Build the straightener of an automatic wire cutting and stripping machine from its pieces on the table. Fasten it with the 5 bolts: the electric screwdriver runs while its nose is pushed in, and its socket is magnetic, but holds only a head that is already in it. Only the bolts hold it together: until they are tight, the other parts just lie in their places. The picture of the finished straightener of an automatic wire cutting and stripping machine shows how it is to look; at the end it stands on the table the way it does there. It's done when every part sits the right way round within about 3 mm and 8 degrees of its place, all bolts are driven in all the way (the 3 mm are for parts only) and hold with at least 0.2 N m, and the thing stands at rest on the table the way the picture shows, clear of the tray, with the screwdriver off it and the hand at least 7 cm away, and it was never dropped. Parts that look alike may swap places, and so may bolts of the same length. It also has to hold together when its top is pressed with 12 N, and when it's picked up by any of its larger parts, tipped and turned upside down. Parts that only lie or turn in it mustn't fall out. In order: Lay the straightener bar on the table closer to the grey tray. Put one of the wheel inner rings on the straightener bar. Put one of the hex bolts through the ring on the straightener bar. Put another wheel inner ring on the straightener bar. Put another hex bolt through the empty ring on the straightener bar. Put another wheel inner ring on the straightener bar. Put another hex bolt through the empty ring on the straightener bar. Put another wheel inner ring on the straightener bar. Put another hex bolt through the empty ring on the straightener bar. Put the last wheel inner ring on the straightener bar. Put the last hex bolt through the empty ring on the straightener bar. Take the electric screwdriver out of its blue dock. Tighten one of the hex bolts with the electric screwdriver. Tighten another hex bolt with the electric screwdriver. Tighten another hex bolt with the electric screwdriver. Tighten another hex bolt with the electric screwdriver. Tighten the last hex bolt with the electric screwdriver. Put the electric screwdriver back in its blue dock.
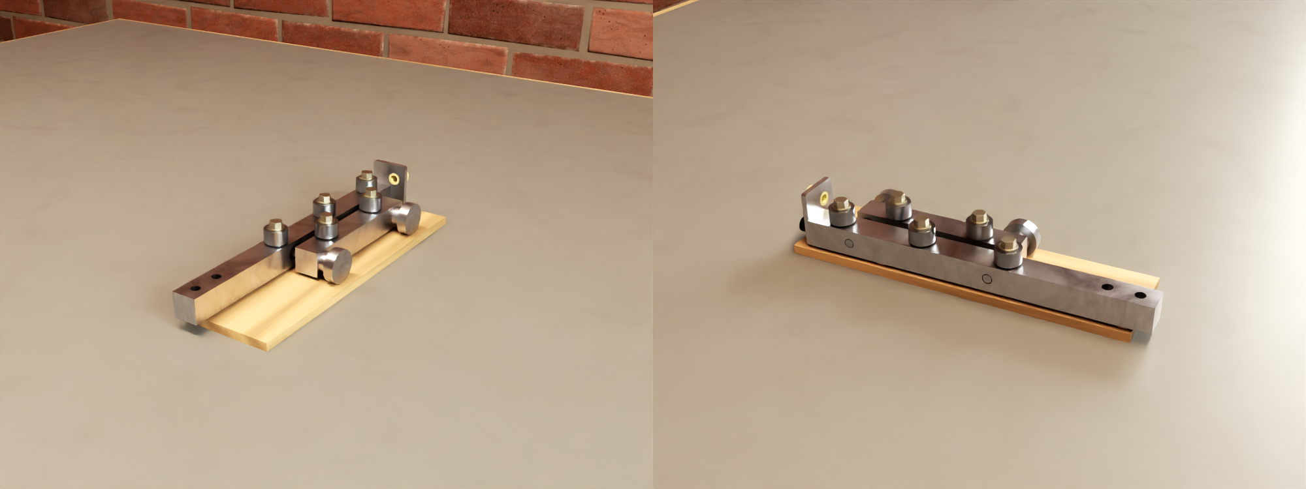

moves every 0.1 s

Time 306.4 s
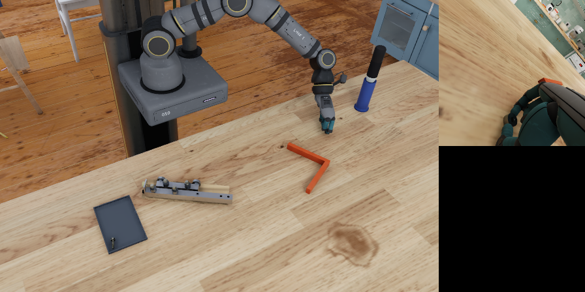C544 R583711486500600499507499400006t514526590i515553591m505537556e512625530

Rt501502499
Ri500498499
Rt500503499i500497499
hold
hold
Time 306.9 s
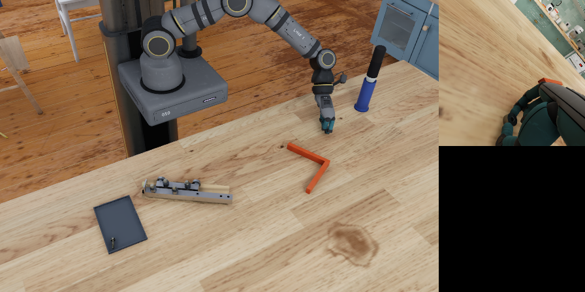C544 R583711486500600499507499400005t515527590i515552591m506537555e512625530

hold
hold
hold
R498496498
R495489496500501500500
R485483489500502500500
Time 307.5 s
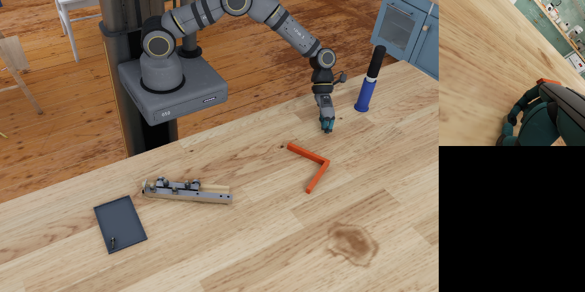C544 R582709485500600499507499400005t514527590i515552591m506537555e511624530

R471480478500503500500
R457481468500505500500
R448484461500506500500
R443487457500506500500
R441489456501506500500
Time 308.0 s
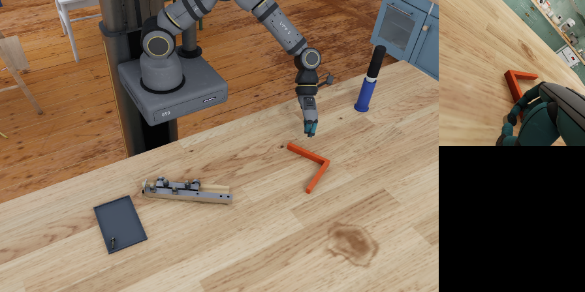C544 R564703472500600499500499400005t514527590i515552591m506537555e503612527

R440490455501506500500
R439491455500506500500
R439492456500507500500
R439492456500506501500
R439493456500506501500
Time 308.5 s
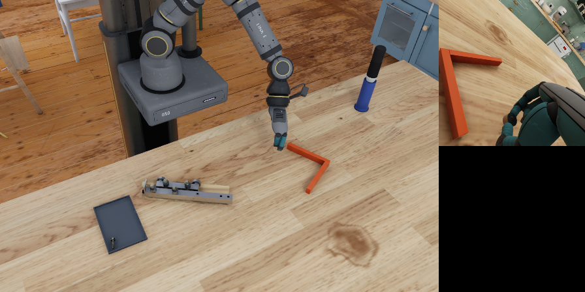C544 R542699456501600500492500400005t514527590i515552591m506537555e494603522

R439494455500506501500
R439495455500507500500
R439495456500507500500
R439496456500506500500
R439497456500506500500
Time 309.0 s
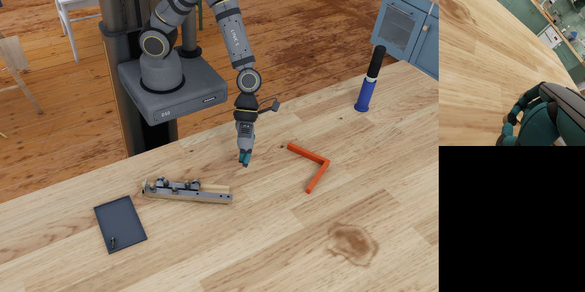C544 R515697436500600500483500401005t514527590i515552591m506537555e487599515

R439498455500506500500
R439499455500507500500
R441501457500506500500
R444504459500506500500
R454508466500505500500
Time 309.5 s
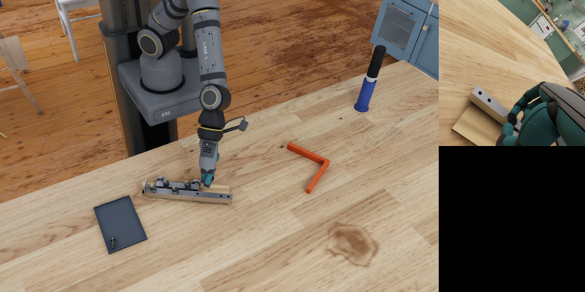C544 R493698420500600500475500403005t514527590i515552591m506537555e482599504

R468512476
R483512487i501497499
R492508494
hold
hold
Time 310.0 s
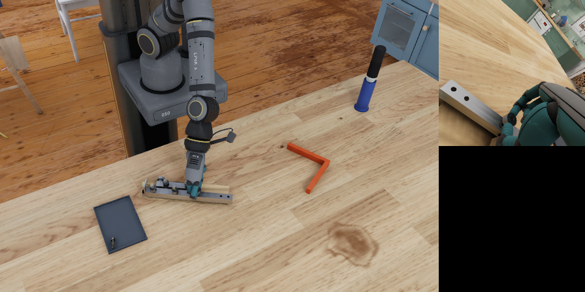C544 R485701414500600500473500404005t514527590i515552591m506537555e482602498

hold
R500500500
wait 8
R499502500
R499503501
R499505501
R499505500
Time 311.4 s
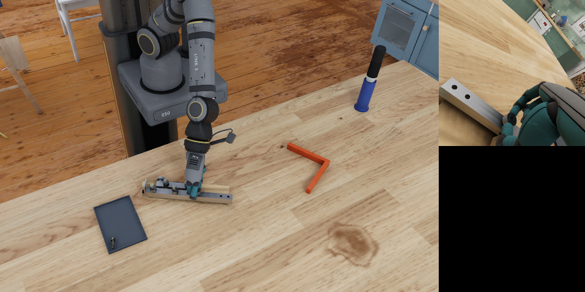C544 R485702414500600500473500404005t514527590i516552591m506537555e482602498

hold
R499503499
R500503500
R500503500
R500503500
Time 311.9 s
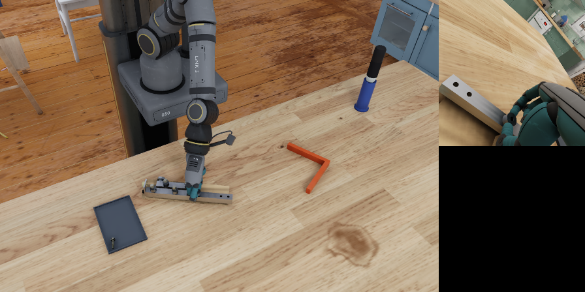C544 R485704414500600500473500404005t514527590i516552591m506537555e483603498

Rt500502500i500498499
Rt500501500i500499500
Rt500499500i500501500
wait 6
Rt500498500i500501500
Ri500502500
Rt500497500i500503500
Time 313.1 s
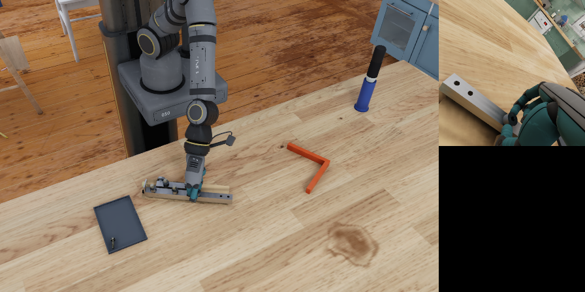C544 R485704414500600500473500404009t514524590i515554591m506537555e484603497

Rm500500502
Ri499502500m500500504
Rm500500505
Rm500500505
Rm500500504
Rt500500501
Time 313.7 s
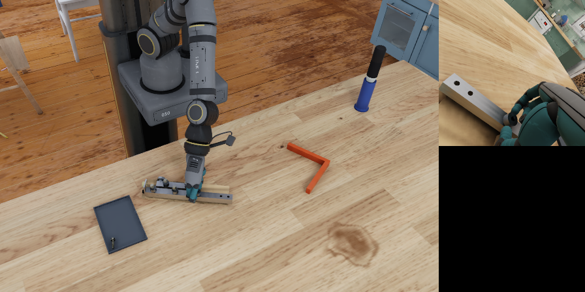C544 R485704414500600500473500404012t514522590i514556591m505537561e484603497

hold
hold
hold
hold
Rt500499500
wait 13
Rt501499500
hold
hold
hold
Rt499500500
hold
Rt499501500
hold
hold
hold
hold
hold
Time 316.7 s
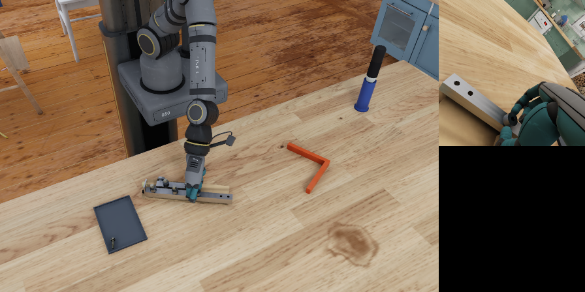C544 R485704414500600500473500404012t514522590i514557591m505537562e484603497

hold
hold
hold
hold
hold
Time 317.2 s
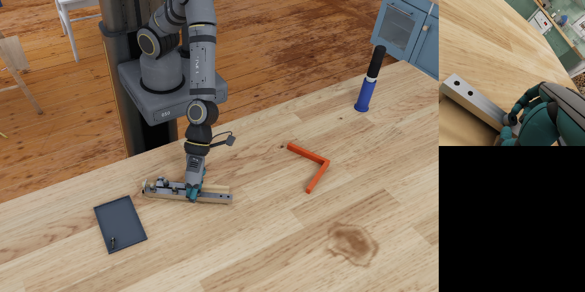C544 R485704414500600500473500404012t514522590i514557591m505537562e484603497

hold
hold
hold
hold
hold
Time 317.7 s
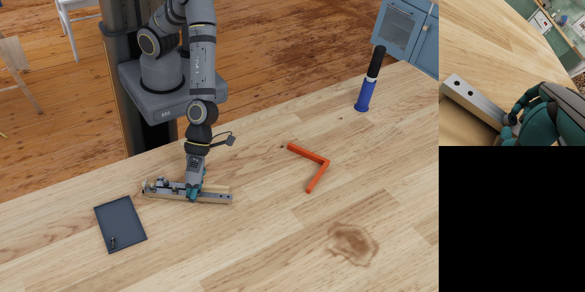C544 R485704414500600500473500404012t514522590i514557591m505537562e484603497

hold
hold
hold
hold
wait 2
R500497500
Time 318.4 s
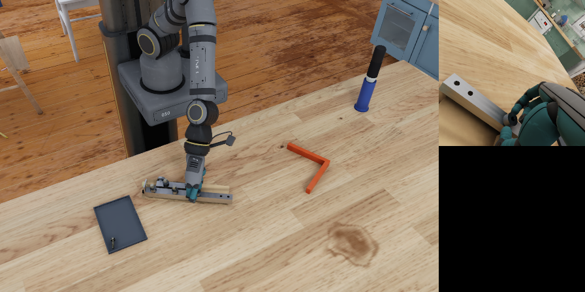C544 R485704414500600500473500404012t514522590i514557591m505537562e484603497

R499490499
R495484497500503500500
R484480490499510499500
R471482483498519498500
R459487475497526497500t500503499i500498499m500500499
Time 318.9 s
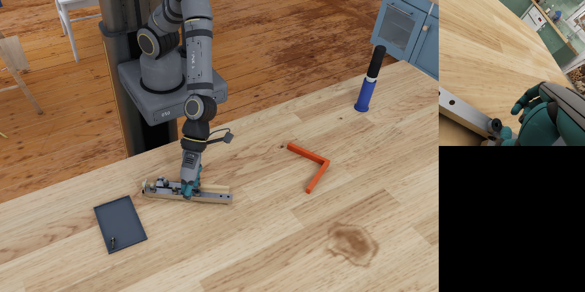C544 R481699412501600499464500407012t514522590i514557591m505537562e481601498

R451494471496531497500i500497499m500500497
R447498468496533497500
R445501467496534497500i500498500m500500497
R445504467496534497500t500502500m500500497
R444506467496534497500i500499500
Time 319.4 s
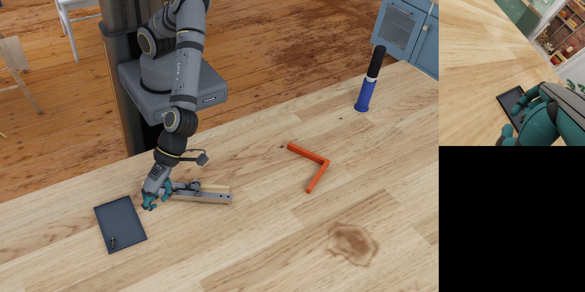C544 R462697400504600494430498429007t514525589i515554590m506537559e480608488

R445508468496534497500t501502500i500498500m500500498
R446511469496533497500m500500498
R451514472496531497500t500502500i500498500
R458516476497526498500t500502500
R471516484498518499500t500499501i500501501m500500504
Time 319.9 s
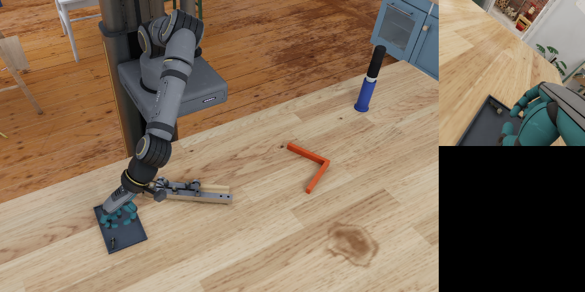C544 R439702387504599486404500471004t515528590i515551590m506537555e476622473

R483514491498511499500m500500505
R493509496m500500505
R497504498499502500500m500500504
hold
R500500500
